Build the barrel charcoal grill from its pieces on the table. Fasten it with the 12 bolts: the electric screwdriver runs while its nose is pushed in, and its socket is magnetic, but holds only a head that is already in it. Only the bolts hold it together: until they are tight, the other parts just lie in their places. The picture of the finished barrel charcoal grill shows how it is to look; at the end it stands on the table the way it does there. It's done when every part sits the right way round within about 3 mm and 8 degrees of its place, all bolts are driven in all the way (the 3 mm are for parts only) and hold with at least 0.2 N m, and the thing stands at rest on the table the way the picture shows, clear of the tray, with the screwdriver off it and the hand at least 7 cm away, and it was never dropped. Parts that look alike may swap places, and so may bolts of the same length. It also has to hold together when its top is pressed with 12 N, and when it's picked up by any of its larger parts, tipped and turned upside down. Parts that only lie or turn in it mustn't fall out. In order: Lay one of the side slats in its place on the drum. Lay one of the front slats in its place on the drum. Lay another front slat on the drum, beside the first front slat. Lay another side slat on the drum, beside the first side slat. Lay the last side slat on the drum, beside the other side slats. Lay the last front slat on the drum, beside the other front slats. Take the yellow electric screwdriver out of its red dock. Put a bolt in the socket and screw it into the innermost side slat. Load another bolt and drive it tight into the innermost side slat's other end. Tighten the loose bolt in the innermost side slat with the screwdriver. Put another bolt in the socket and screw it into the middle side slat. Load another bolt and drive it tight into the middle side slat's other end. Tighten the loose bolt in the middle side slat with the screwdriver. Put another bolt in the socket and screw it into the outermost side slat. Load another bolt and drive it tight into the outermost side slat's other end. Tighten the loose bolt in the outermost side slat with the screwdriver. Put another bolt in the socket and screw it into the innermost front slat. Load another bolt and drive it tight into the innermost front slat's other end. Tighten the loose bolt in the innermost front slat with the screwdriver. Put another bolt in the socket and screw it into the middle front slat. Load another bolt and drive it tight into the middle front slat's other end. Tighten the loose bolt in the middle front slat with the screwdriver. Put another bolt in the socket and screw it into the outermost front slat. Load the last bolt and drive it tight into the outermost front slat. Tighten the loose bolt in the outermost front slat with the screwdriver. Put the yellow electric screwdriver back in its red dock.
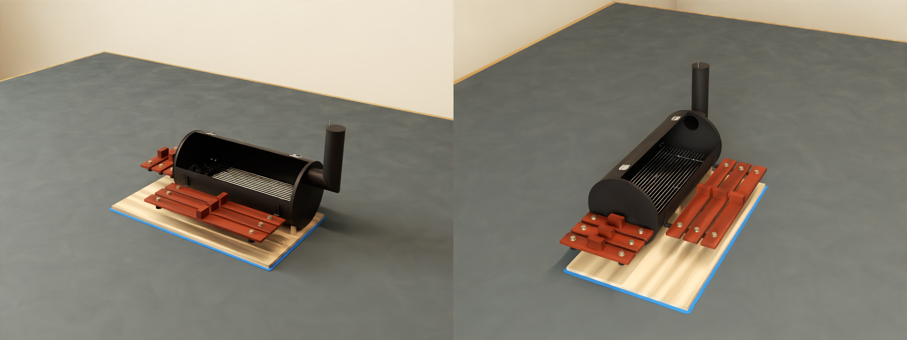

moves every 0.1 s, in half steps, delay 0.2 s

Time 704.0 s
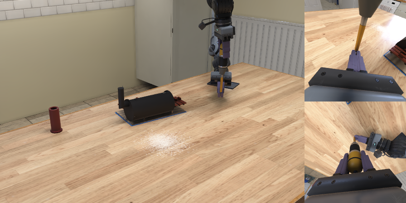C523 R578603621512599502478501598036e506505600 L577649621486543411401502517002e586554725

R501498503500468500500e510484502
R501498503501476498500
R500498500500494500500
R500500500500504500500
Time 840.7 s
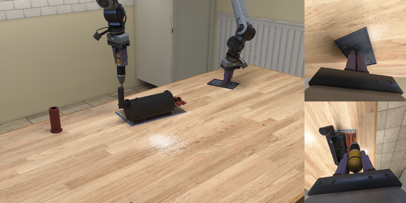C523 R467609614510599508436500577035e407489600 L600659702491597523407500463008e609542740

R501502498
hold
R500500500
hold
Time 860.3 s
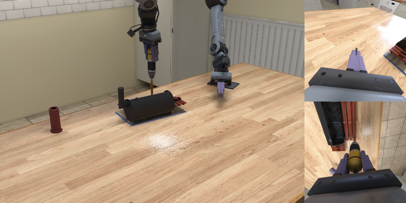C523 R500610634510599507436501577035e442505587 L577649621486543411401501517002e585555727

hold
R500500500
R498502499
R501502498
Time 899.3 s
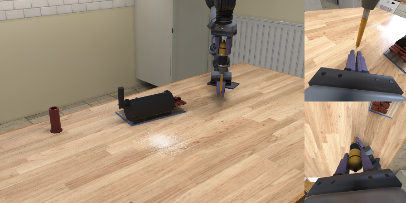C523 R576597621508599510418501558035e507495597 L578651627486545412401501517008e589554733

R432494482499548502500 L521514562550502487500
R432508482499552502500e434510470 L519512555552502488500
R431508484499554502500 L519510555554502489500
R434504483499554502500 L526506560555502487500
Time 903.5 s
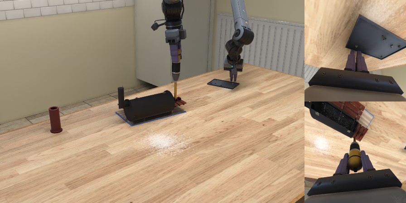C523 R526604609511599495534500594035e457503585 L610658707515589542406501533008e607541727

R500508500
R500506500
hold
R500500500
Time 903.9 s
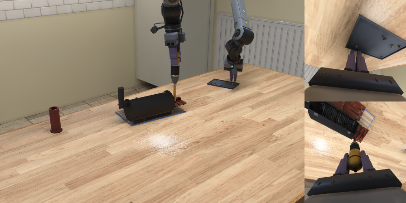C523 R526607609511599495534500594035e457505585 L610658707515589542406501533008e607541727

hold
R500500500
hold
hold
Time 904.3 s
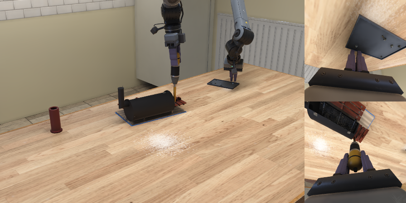C523 R526607609511599495534500594035e457505585 L610658707515589542406501533008e607541727

hold
hold
hold
hold
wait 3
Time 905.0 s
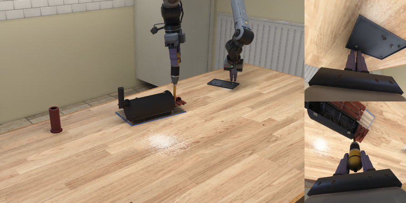C523 R526607609511599495534500594035e457505585 L610659707515589542406501533008e607542727

hold
hold
hold
hold
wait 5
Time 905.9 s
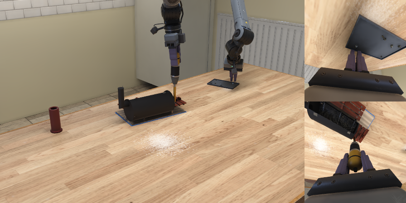C523 R526607609511599495534500594035e457505585 L610659707515589542406501533008e607541727

hold
hold
hold
hold
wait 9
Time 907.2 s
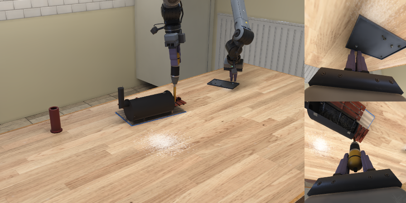C523 R526607609511599495534500594035e457505585 L610658707515589542406501533008e607541727

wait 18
R500500500
hold
hold
hold
hold
hold
hold
hold
hold
hold
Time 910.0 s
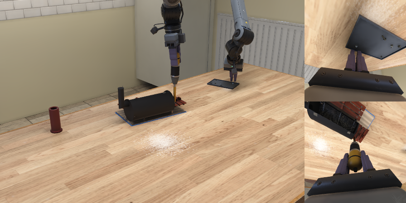C523 R526607609511599495534500594035e457505585 L610659707515589542406501533008e607541727

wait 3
R500498500
R500494500
R501492498
R502494494e505492498
R504496495
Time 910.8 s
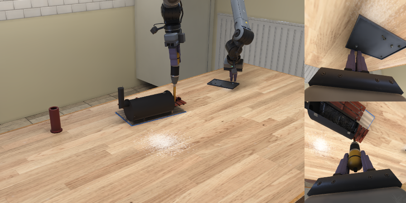C523 R526607609511599495534500594035e457505585 L610659707515589542406501533008e607542727

R503498497
hold
R501500498
R501500498
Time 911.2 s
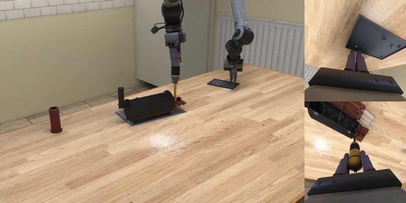C523 R526607608511599495534500594035e458504585 L610658707515589542406501533008e607542727

R501502498
R500502500
R500502500
hold
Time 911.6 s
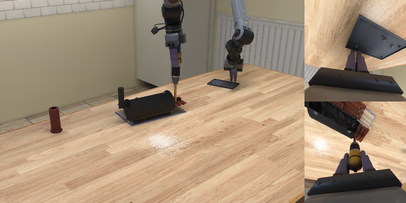C523 R526607608511599496534500594035e458504585 L610658707515589542406501533008e607542727

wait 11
R502500501
hold
R502500501
R502502501
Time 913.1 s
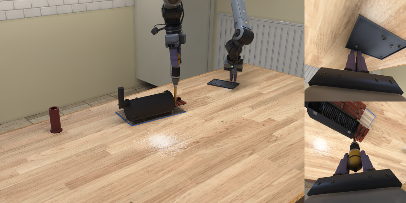C523 R526608608511599495534500594035e458505585 L610658707515589542406501533008e607542727

hold
R500500500
R500500500
hold
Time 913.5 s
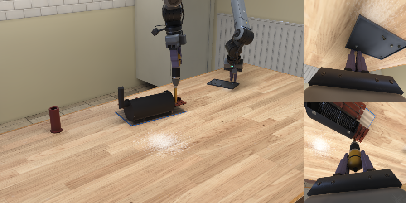C523 R527609608511599495534500594035e458505585 L610658707515589542406501533008e607542727

hold
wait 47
L500502500
L500506500
R499500502 L500510500
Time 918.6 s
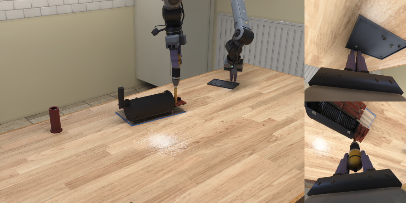C523 R527609608511599495534501594035e458505585 L610659707515589542406501533008e607542727

R497500501 L500512500
L500510500
R497500497 L500508500
L502508501
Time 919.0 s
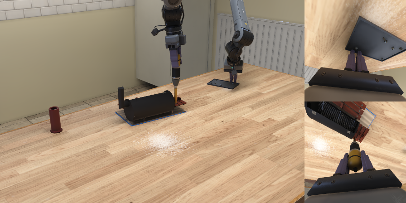C523 R526609608512599495534501594035e458505585 L610661707515589542406500533008e606542726

R500500496 L500506500
R503500497 L498504499500500500492
R503500499
R502500501
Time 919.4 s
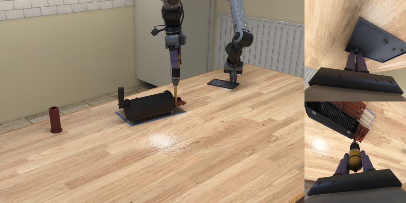C523 R527609608511599496534500594035e458505585 L611662707515589542406501533008e605543725

R501500503
R499500502
hold
R498500499
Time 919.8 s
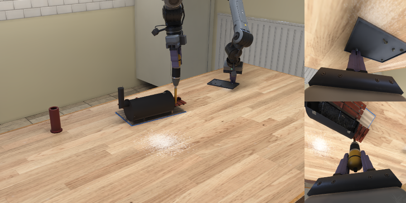C523 R527609608511599495534501594035e458505585 L610662707515589543406500533002e605543725

hold
hold
R501500498
hold
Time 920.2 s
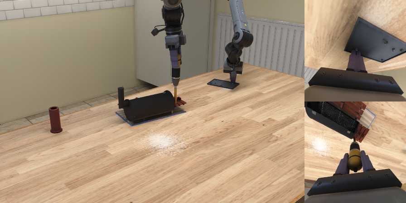C523 R526609608511599495534500594035e458505585 L610662707515589543406500533002e605543725

hold
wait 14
L503498499
L503478499
R500502500 L498456493496500500500
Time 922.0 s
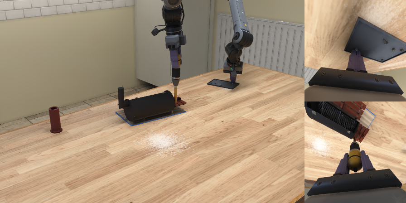C523 R527609608511599496534500594035e458505585 L610662707515589542406500533002e605543725

R500504500 L489446468483498504500
R500506500 L476452441468498509500e535474553
R500506500 L466474416456496513500
R500506500 L459496402454496514500
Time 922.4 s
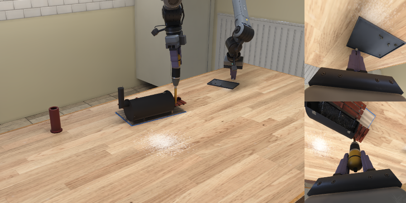C523 R527609608511599496534500594035e458505585 L609653702513593534405502532002e613538734

L455506394456496513500
R498506499 L456510393464494510500
L458508393471494508500
L457506395474494507500
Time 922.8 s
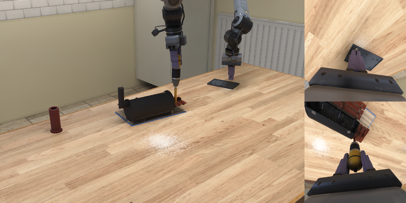C523 R527609608511599496534500594035e458505585 L600651681504600503404503528002e613538737

L457502395469494507500
L457502397464494510500
L461500403455494510500
L464498411448494512500
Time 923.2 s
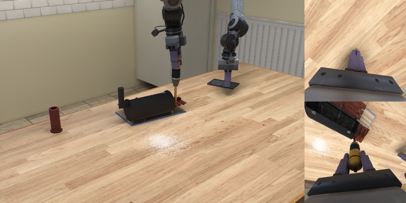C523 R527609608511599496534500594035e458505585 L591653657499598481403503523002e608541731

L469494421444496512500
L471490426444498512500
R500506500 L472486429446498511500
L473486431451498511500
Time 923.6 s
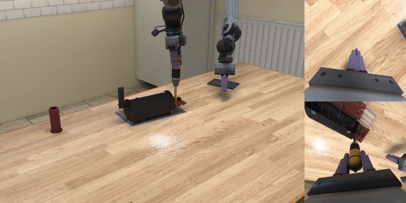C523 R527610608511599496534500594035e458505585 L583651636491581441402502518002e603546733

L475490443465500508500
L483492457480500503500
L492496477
R500506500 L498500495
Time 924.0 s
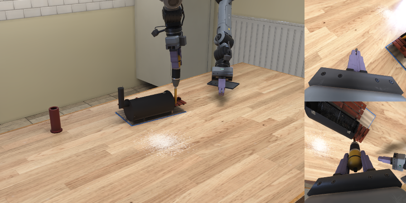C523 R527610608511599496534500594035e458505585 L578649624487563423402501517002e594550729

hold
hold
hold
hold
